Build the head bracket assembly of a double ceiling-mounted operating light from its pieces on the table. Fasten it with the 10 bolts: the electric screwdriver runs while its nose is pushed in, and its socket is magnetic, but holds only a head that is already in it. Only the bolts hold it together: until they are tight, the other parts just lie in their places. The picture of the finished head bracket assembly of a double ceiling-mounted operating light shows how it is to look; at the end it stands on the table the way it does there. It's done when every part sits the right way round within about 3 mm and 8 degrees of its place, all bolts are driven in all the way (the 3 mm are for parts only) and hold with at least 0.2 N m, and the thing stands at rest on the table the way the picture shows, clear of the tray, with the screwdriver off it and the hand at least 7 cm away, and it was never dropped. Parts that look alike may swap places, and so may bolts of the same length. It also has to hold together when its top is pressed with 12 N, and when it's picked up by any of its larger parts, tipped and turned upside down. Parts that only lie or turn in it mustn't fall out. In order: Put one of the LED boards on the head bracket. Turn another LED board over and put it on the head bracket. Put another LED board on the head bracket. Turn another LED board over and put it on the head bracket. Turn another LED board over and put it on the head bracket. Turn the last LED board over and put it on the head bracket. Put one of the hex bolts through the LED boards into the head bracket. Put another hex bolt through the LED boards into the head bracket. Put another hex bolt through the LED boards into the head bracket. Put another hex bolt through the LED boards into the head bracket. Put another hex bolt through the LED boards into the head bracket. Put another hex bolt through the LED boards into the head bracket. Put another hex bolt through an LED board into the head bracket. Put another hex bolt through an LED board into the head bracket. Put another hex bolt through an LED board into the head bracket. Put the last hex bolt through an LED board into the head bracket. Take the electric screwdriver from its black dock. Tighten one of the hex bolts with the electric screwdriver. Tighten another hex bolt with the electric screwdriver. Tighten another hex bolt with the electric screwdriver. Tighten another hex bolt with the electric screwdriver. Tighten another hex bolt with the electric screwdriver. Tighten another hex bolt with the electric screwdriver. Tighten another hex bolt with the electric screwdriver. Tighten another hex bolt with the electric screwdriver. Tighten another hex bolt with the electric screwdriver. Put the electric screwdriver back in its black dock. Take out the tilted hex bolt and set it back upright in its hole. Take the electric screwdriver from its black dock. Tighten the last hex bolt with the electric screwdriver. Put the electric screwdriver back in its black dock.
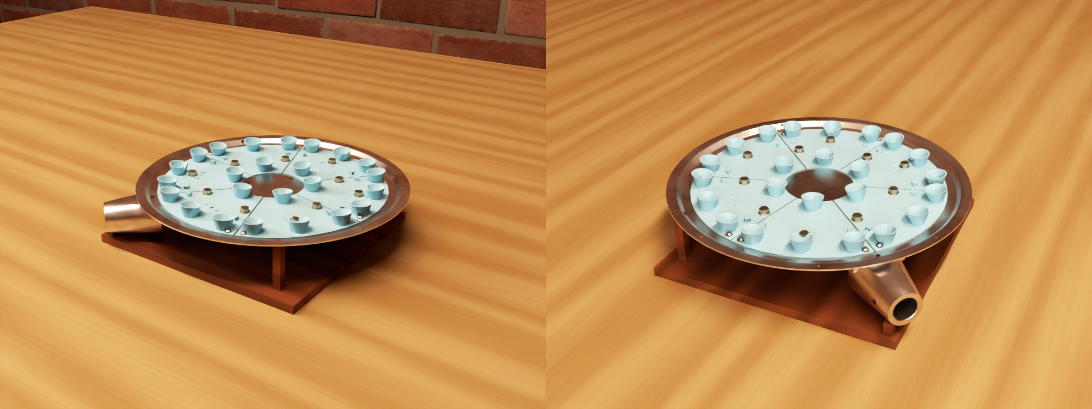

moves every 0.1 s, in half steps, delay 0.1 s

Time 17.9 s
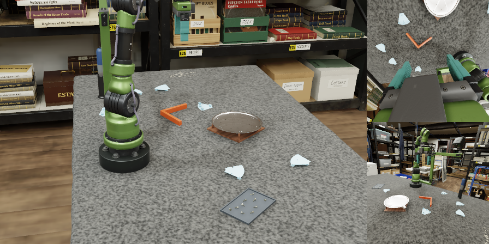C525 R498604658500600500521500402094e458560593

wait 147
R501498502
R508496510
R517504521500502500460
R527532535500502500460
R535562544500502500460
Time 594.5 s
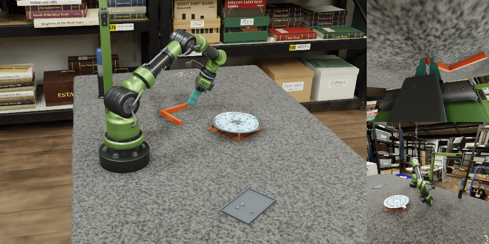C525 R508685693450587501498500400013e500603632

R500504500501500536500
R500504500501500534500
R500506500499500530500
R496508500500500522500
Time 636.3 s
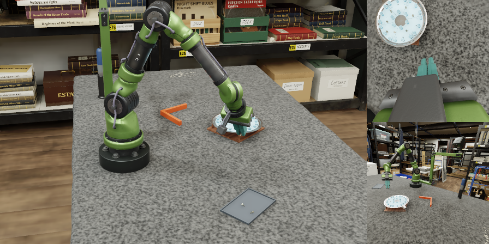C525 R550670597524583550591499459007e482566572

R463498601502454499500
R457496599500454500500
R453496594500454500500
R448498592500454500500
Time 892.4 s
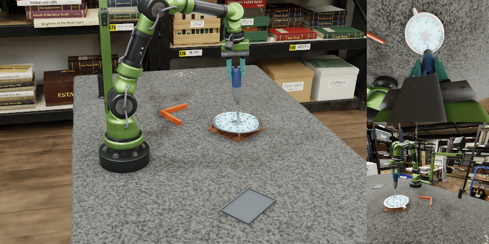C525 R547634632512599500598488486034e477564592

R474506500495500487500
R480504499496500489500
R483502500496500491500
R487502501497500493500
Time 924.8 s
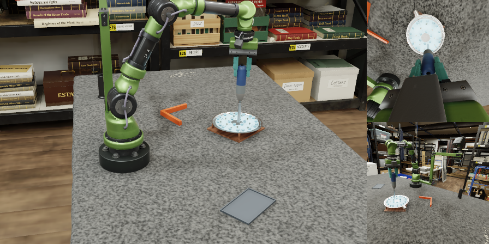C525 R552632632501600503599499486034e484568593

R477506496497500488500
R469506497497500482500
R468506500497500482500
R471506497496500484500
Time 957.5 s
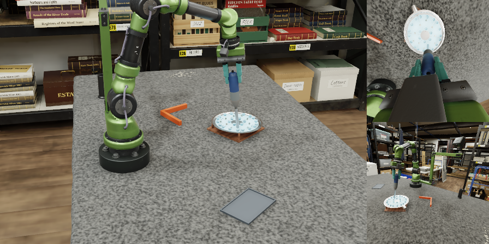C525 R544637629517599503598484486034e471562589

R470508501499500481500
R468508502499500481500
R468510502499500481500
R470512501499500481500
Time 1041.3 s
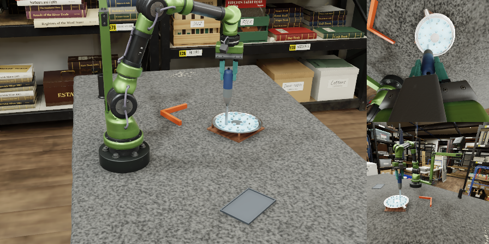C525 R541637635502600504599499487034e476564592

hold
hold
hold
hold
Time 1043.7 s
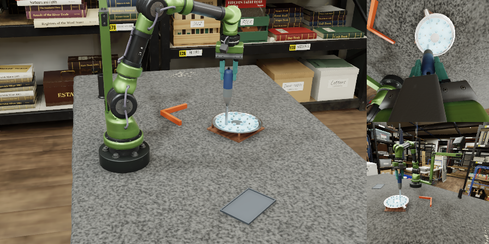C525 R541637635502600504599499487034e476564592

hold
hold
hold
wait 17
R501504497501500502500
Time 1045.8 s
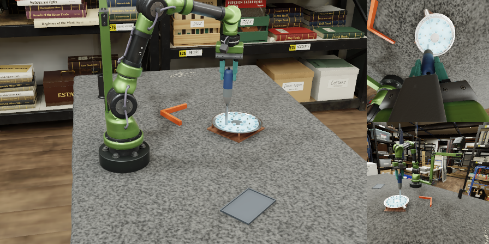C525 R541637635502600504599499487034e476564592

R504502490506500504500
R508502482509498507500
R512504476514498507500
R512504471516500509500
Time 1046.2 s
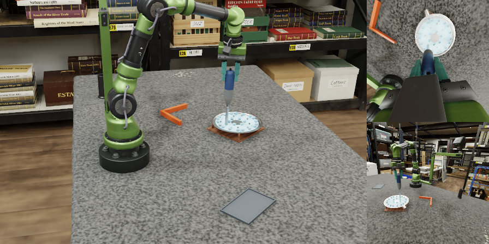C525 R542637633499599510599503488034e476564590

R514506471517500510500
R515508473517498510500
R515508473515498511500
R515508473515500511500
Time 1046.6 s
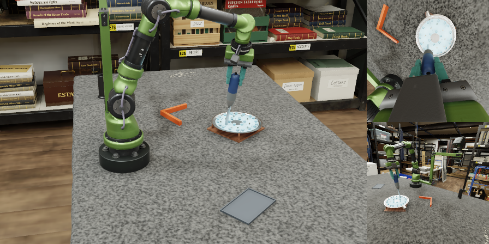C525 R546637626491597524599512489034e479565587

R514512471517500510500
R512512471517500510500
R513514473515502511500
R512514476513502512500
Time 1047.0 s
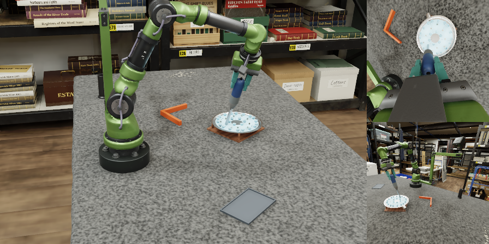C525 R549639620484592537598520491034e484567583

R511514478513500510500
R507510484509500507500
R503502492
R501492497
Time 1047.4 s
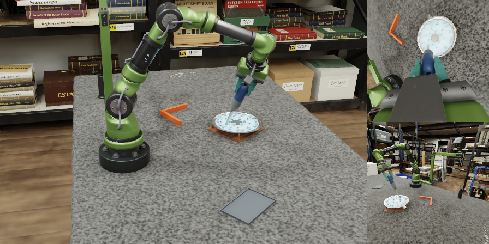C525 R551641616480587546596527492034e489569580

R499480503493498498500
R496472510487498494500
R492472523480498488500
R488472530474498484500
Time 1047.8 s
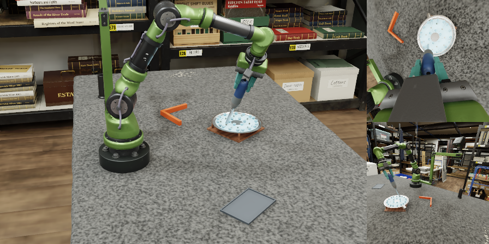C525 R551637618482590539597523491034e487568581

R486476536472500483500
R484480536472500483500
R484486536471502486500
R486490536473502487500
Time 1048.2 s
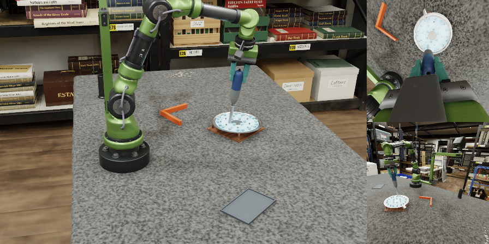C525 R547633625494598518599508488034e480565587

R491496527480502488500
R494500517486502493500
hold
hold
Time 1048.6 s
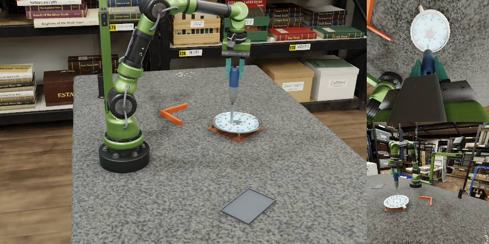C525 R546633630501600503599500486034e478565591

R500498500
hold
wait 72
R503498497501500502500
R513502490503500507500
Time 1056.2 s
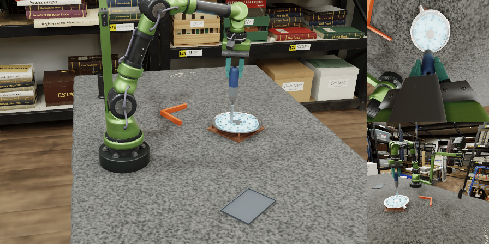C525 R546633630501600504599500486034e478565591

R521504483505500513500
R524506480506500515500
R524506480508500514500
R521504483507500512500
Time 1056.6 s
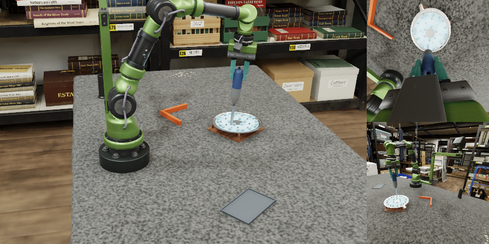C525 R549634627492599507599509486034e484567591

R520502486504500511500
R516502487504500509500
R513502489503500507500
R509502494502500506500
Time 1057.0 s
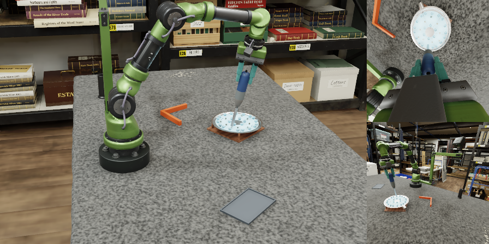C525 R554635624484598511598518487034e491571590

R504500499501500504500
hold
R499498498
hold
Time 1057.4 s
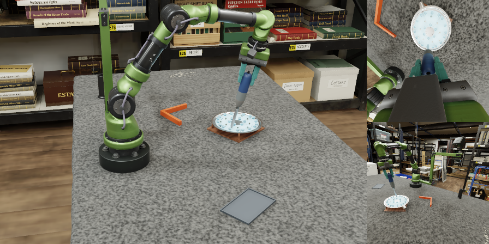C525 R555635623481597512597521487034e493572590

R500498500
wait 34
R501500502
R501502502
R500502500
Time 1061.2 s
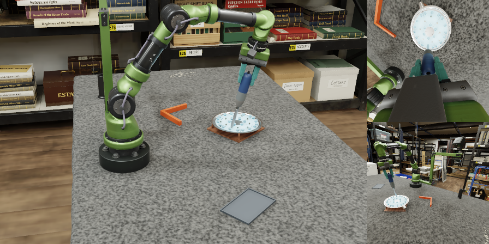C525 R555636623481597512597521487034e493572590

R499502498
R500502500
hold
R500500500
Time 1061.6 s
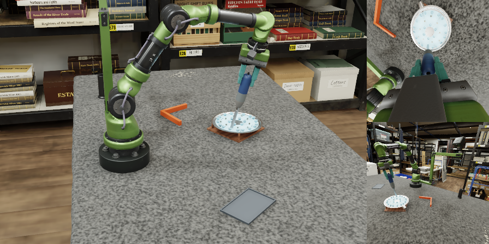C525 R555636623481597512597521487034e493572590

hold
hold
hold
hold
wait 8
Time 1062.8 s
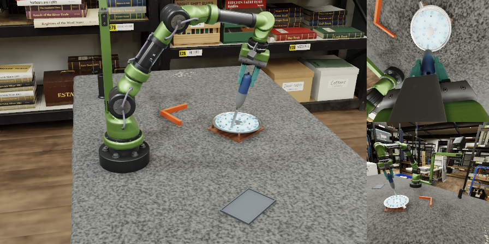C525 R555636623481597512597521487034e493572590

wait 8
R494498502499500496500
R489498504497500493500
R480496508496500489500
R474496510494500485500
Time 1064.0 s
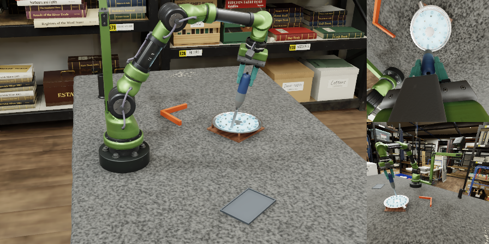C525 R553636624483598511597518487034e491571590

R470496512493500483500
R471498509493500483500
R477500507495500487500
R484500504497500493500
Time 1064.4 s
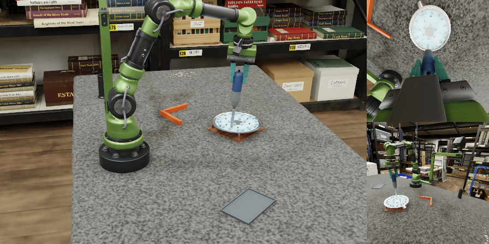C525 R548635626496600507599505486034e480565590

R493500503
R496500501500500500500
hold
hold
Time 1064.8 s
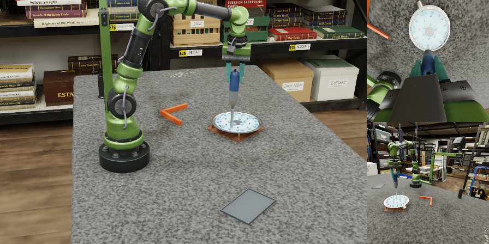C525 R546635627501600505599500486034e477564589

hold
hold
hold
hold
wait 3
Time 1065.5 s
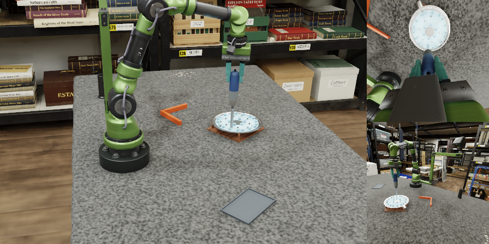C525 R545635627501600505599500486034e476564589

hold
hold
hold
hold
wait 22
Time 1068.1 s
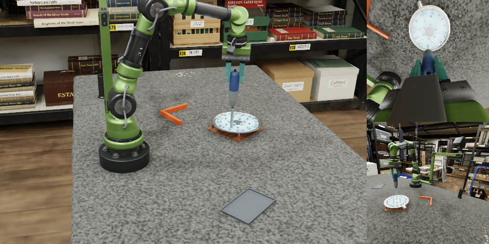C525 R545635627501600505599500486034e476564589

hold
hold
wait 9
R500498500
hold
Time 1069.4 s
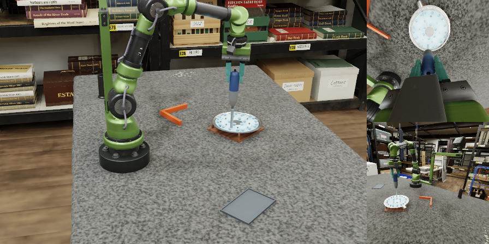C525 R545635627501600505599500486034e476564589

hold
hold
hold
hold
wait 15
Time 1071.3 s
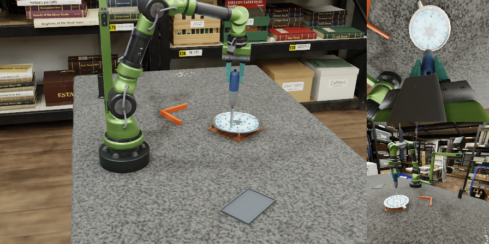C525 R546635627500600505599501486034e477564589

hold
hold
hold
hold
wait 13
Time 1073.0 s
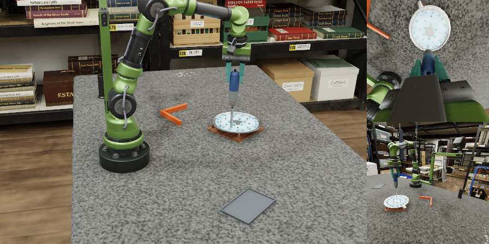C525 R546635627500600505599501486034e477564589

hold
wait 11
R498500501
R498504501
R500508500
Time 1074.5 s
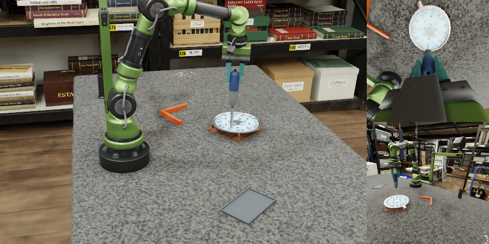C525 R545635627500600505599500486034e477564589

R500512500
R498514501
R498514501
R498512501
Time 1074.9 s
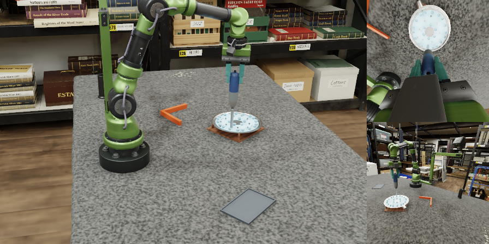C525 R545636627501600505599500486034e477564590

R500514500
hold
R498516501
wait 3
R499518498
hold
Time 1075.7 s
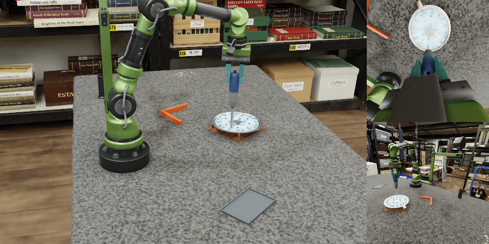C525 R546636627501600505599500486034e477564590

hold
R498518501
hold
hold
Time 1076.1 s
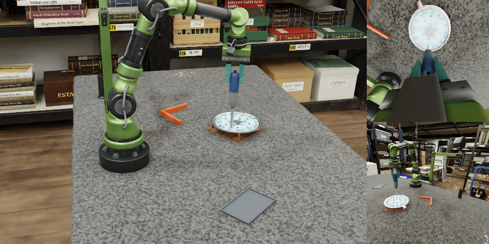C525 R546636627501600505599500486034e477564590

hold
hold
hold
hold
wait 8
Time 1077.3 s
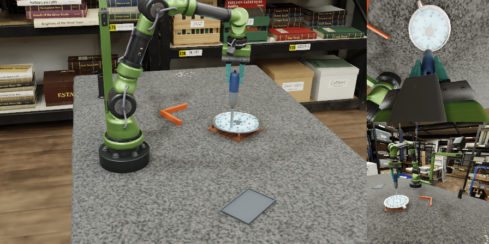C525 R546636627501600505599500486034e477564590

hold
R498514501
R498512501
R498508501
R499504498
hold
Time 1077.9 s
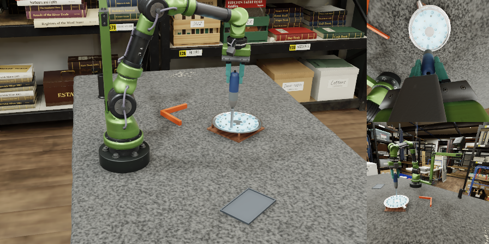C525 R545636627501600505599500486034e477564590

R498504501
R498506501
hold
hold
hold
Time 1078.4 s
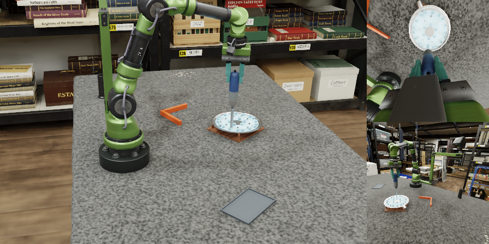C525 R545636627501600505599500486034e477564589

hold
hold
hold
hold
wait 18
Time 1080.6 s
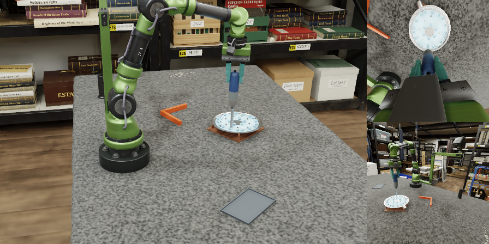C525 R545636627501600505599500486034e477564589

hold
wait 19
R500504500
R500500500
R498498501
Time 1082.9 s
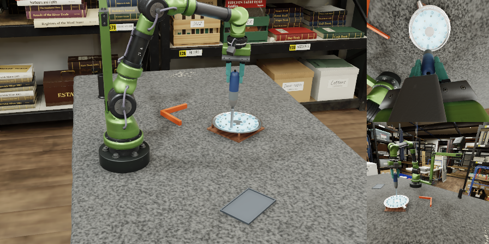C525 R546636627500600505599500486034e477564590

hold
R498500501
R500498500
hold
R500496500
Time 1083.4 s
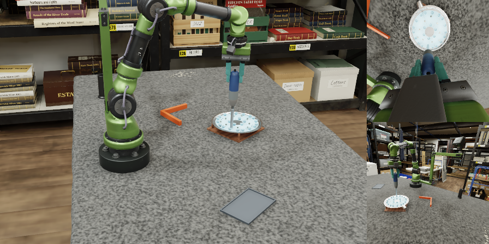C525 R545635627501600505599500486034e476564589

hold
R500498500
hold
hold
hold
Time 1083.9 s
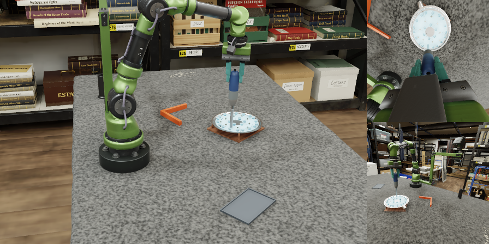C525 R545635627500600505599501486034e477564589

hold
hold
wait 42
R500496500
R498492501
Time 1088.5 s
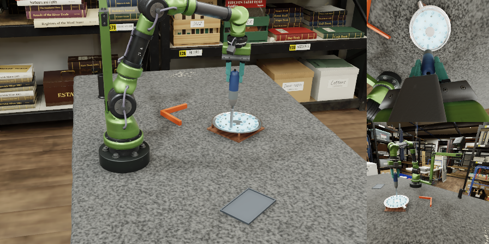C525 R545635627500600505599501486034e477564589

R498488501
R500488500
R501488504
R501488508499500498500
